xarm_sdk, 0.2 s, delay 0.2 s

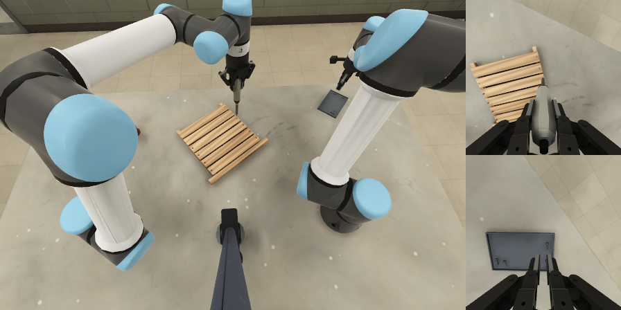R 629 -547 77, -1 1 -100, 78 -63 -1, 10. L 504 -51 233, 1 -1 -100, 38 -93 2, 27. Camera -97 -3 844, 45 -2 -89, -5 -100 0
right.set_servo_cartesian([628.8, -547.0, 77.4, -179.3, -0.2, 51.3])
right.set_gripper_position(100)
left.set_servo_cartesian([504.2, -51.3, 232.8, 179.1, -0.1, 22.3])
left.set_gripper_position(265)

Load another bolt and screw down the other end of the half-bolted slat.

right.set_servo_cartesian([632.1, -554.3, 55.9, -180.1, 0.0, 50.4])
left.set_servo_cartesian([504.2, -51.4, 233.6, 179.1, -0.2, 22.3])
left.set_gripper_position(167)
